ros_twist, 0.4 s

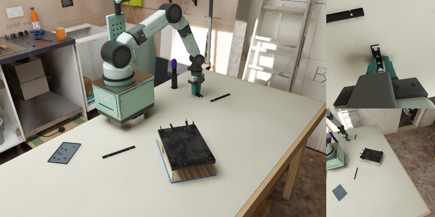R 139 455 21, 0 0 -100, -22 -98 0, 24. Camera 1074 -875 838, -59 64 -50, 75 66 -3

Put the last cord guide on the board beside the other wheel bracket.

twist: {linear: {x: 0.004, y: 0.012, z: -0.005}, angular: {x: 0.00, y: 0.00, z: 0.00}}
gripper: {position: 0.024}
